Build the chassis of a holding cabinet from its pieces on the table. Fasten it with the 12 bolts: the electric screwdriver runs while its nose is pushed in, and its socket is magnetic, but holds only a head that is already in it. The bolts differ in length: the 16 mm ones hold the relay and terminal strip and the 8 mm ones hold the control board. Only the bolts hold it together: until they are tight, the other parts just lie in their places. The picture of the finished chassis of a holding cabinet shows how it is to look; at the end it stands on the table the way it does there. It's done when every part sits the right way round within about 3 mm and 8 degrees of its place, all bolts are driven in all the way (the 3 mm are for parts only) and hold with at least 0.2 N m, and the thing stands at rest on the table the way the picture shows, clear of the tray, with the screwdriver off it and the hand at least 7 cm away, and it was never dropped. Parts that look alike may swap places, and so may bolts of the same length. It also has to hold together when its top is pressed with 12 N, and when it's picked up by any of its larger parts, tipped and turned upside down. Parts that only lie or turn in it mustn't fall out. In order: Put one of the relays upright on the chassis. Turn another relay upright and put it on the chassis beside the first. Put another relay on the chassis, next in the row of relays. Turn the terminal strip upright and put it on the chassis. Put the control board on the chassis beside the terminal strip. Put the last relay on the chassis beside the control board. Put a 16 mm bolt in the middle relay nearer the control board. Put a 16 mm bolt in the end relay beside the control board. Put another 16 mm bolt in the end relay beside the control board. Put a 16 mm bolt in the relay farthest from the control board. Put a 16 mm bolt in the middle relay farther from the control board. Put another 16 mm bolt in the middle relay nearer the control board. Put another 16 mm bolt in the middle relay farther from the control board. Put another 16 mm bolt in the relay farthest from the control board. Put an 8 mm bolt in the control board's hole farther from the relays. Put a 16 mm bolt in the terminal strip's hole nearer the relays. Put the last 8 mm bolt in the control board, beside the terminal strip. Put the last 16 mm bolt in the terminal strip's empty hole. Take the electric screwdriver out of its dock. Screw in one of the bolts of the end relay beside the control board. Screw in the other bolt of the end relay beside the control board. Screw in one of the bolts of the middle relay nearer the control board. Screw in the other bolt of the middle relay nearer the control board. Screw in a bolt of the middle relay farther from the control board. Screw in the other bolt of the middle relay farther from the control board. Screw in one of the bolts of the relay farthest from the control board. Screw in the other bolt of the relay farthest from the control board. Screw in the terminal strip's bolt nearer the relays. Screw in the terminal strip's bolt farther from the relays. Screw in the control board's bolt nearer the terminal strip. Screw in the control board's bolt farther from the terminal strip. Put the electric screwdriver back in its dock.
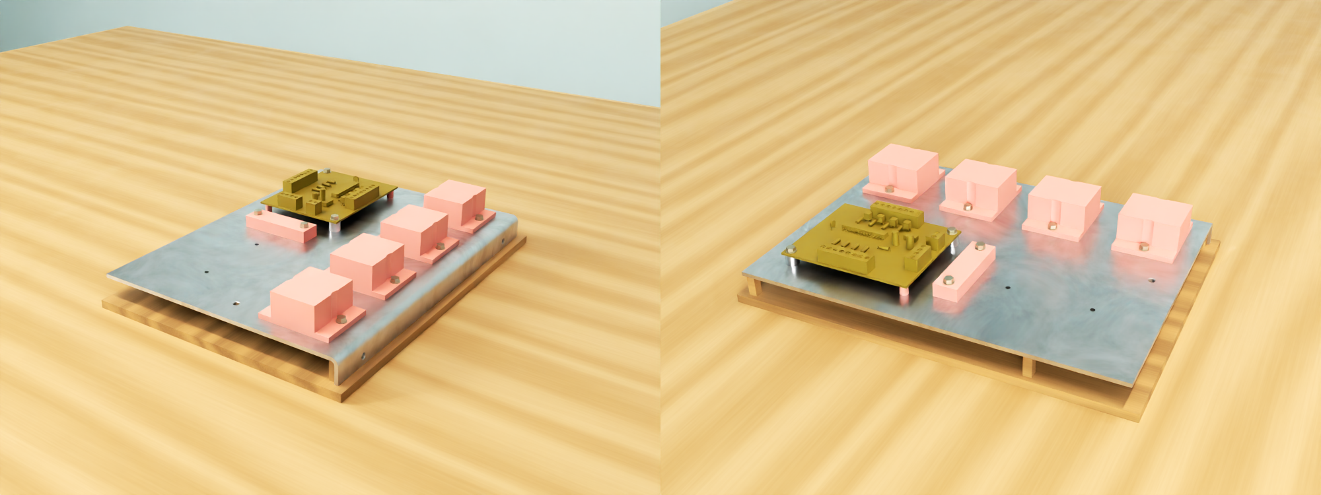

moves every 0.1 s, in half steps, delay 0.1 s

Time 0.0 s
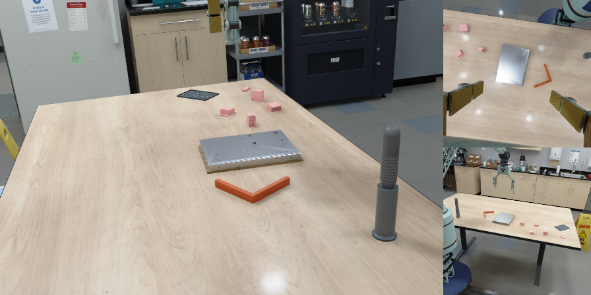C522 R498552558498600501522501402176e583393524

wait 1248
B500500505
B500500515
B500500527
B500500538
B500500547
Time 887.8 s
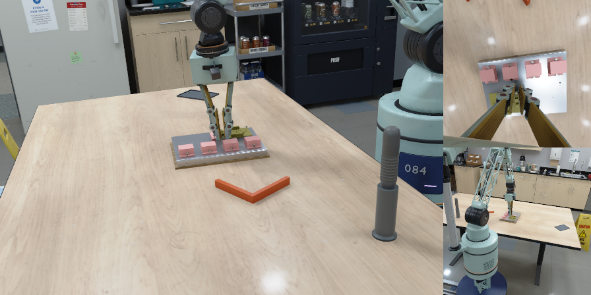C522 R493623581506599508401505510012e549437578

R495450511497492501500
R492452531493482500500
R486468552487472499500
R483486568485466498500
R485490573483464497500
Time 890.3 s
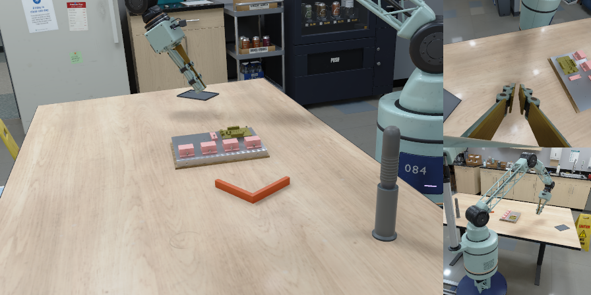C522 R473608660550586491480501402012e524470632

R484508566502462482503
R482508566505462482503
R483508565505462482496
R484510563506462483500
R484512566508460484500
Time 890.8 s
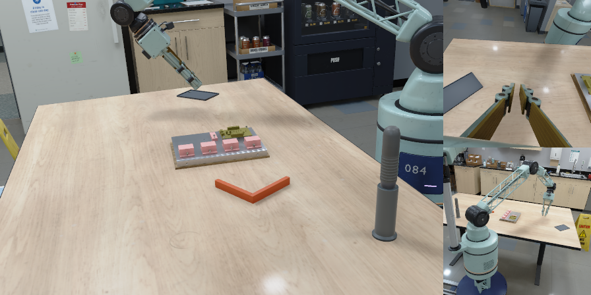C522 R469609677562578508512500401014e513485634

R483512565508460484500
R482512562509460482500
R482514562511460483500
R484514563511460486500
R483514565513460487500
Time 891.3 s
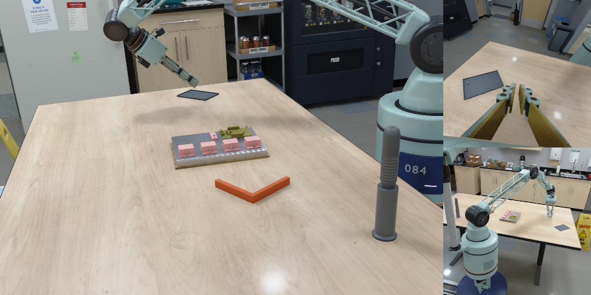C522 R466612693566568531543500410011e506497633

R484514563513458487500
R485518561515458488500
R486516562515458488500
R486516562515458491500
R486516562515458491500
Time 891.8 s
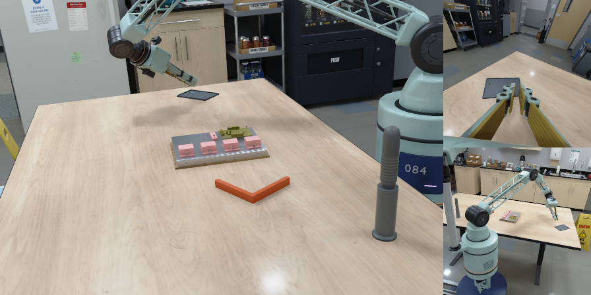C522 R463616710559557557570500428011e503501632

R486516562517458492500
R485518561516460494500
R485516561516460494500
R486516562515458495500
R486520562515458495500
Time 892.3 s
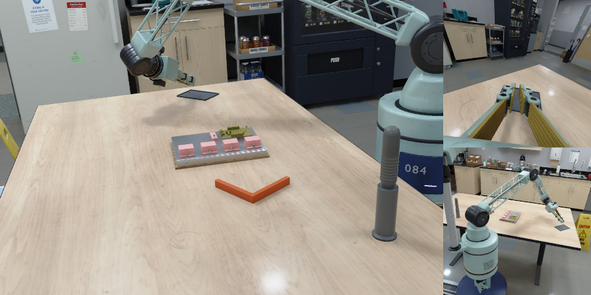C522 R460621729539543582590500457011e504501633

R489522555514464497500
R488530545513470499500
R490530527507480500500
R494528510503488502500
R496520500
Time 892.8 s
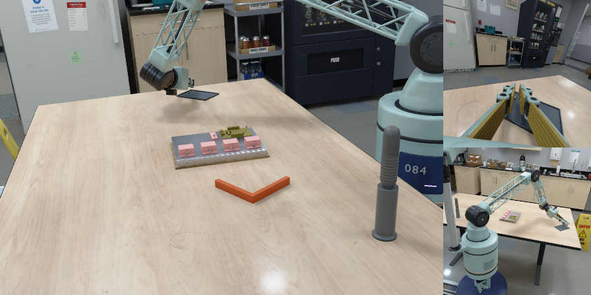C522 R458627739523535591597500476011e504503637

hold
R498502499
hold
hold
hold
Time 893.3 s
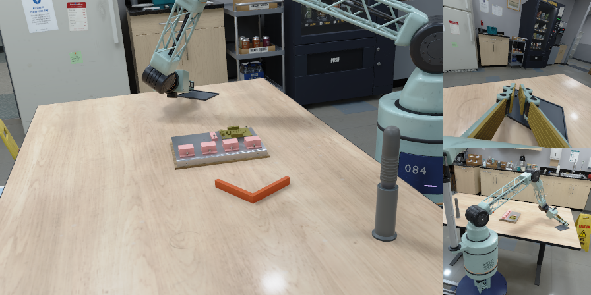C522 R458629739521535591597501477011e504504637

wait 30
R500502500
R500504500
R500508500
R501508503
R502508501499500497500
R503506499
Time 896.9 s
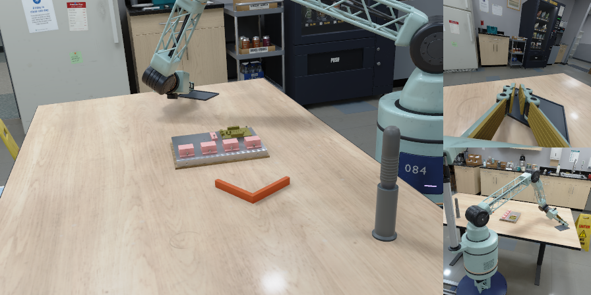C522 R458630739521535591597501477011e503505637

R504504498500500500500
R506504499
R508504498
R507502500
R506500499
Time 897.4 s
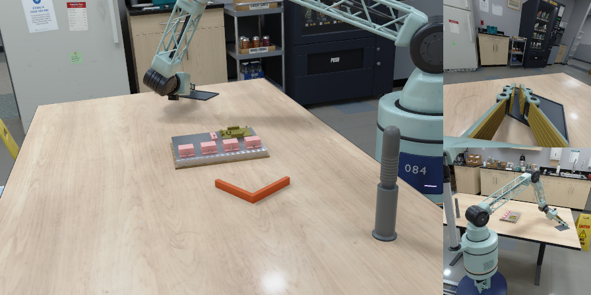C522 R459631739521535591597501477011e503505637

hold
R500502500
hold
R500500500500500500489
R500500500
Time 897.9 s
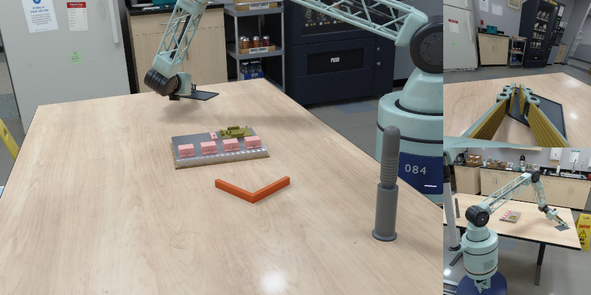C522 R460631738521535591597501477011e503505637

hold
hold
hold
hold
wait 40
R500492500
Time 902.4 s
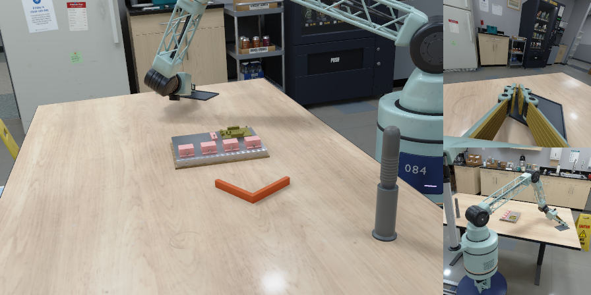C522 R460631738521535591597501477006e503505637

R500482500
R502470485496498500500
R506462468490494501500
R511460441482490503500
R517464421473488505500
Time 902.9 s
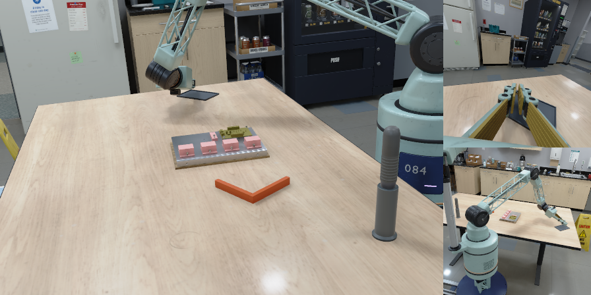C522 R460625734517538591598500481006e506498635

R521468407469488504500
R520470404467488503500
R519470403466488502500
R517472402465486499500
R517476402463486498500
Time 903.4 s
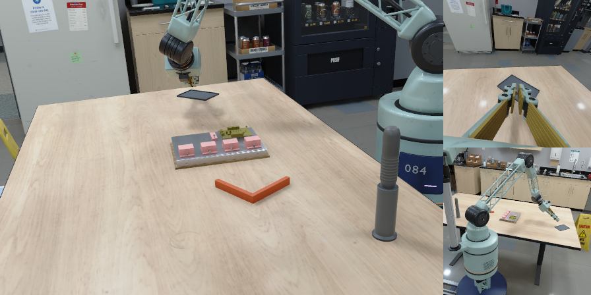C522 R466616708502560580600501497006e523466621

R517478402463486498500
R517478402464486496500
R517478402464486496500
R517480402465484495500
R517482402465484495500
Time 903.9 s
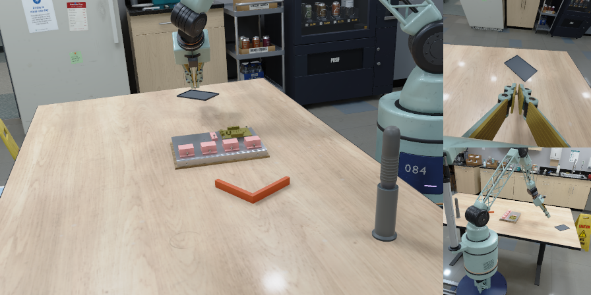C522 R469611685494577563600500510006e536450614

R515486401464484494500
R515490401463484491500
R514494403463484491500
R514496403466484490500
R515498401466484490500
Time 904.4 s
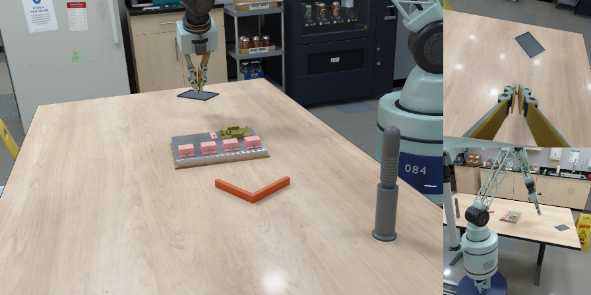C522 R474608660491591540597499525006e549438608

R515500398464482489500
R514502400465482487500
R514506400466482486500
R514508400466484486500
R514512403466484486500
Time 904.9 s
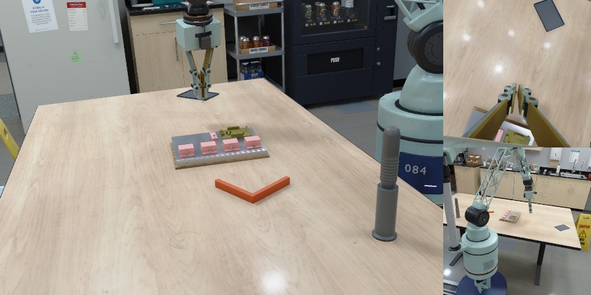C522 R478608635496599516592497540006e554434604

R514512403467482484500
R513514401467482484500
R511514400469484482500
R512518403469484482500
R509530423474486486500
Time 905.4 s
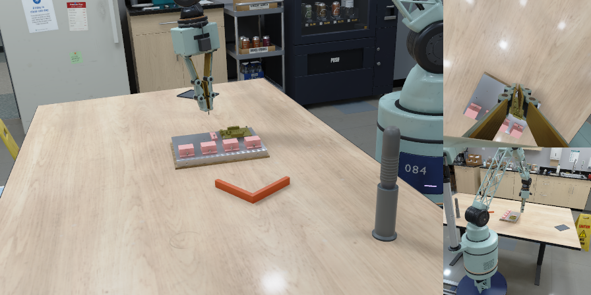C522 R482611610509599494584496554006e550437601

R505544447480492490500
R503544473487496494500
R499534490
R498518499
hold
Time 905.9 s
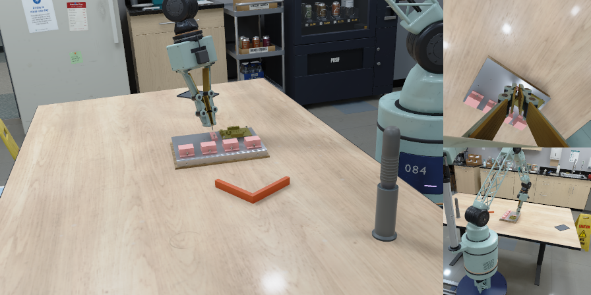C522 R483620600516597484580496560006e540444601

hold
hold
R500500500
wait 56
R500502500
R499504502
R500506500
